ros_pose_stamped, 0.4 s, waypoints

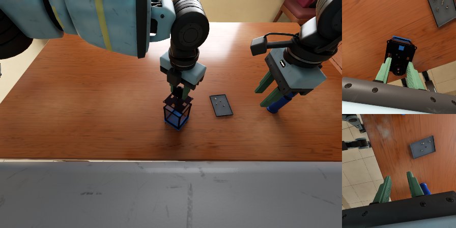R 409 -250 992, 0 1 -100, 100 0 0, 36. L 464 -27 943, 4 2 -100, -61 -79 -4, 35. Base. Head 0 60. Camera 183 0 1286, 50 0 -87, 0 -100 0
right_pose: {position: {x: 0.4092, y: -0.2502, z: 0.9922}, orientation: {x: -0.708, y: -0.707, z: -0.001, w: 0.003}}
right_gripper: {position: 0.0363}
left_pose: {position: {x: 0.4636, y: -0.0267, z: 0.9430}, orientation: {x: -0.947, y: 0.321, z: -0.014, w: 0.014}}
left_gripper: {position: 0.0348}
base: {forward: 0.0000, left: 0.0000, turn_left: 0.000}
head: {pan: 0.000, tilt: 1.048}

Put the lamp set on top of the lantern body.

right_pose: {position: {x: 0.4091, y: -0.2502, z: 0.9923}, orientation: {x: -0.708, y: -0.707, z: -0.001, w: 0.003}}
left_pose: {position: {x: 0.4613, y: -0.0259, z: 0.9332}, orientation: {x: -0.946, y: 0.320, z: -0.037, w: 0.021}}
left_gripper: {position: 0.0216}
base: {forward: 0.0000, left: -0.0002, turn_left: 0.000}
head: {pan: -0.003, tilt: 1.045}
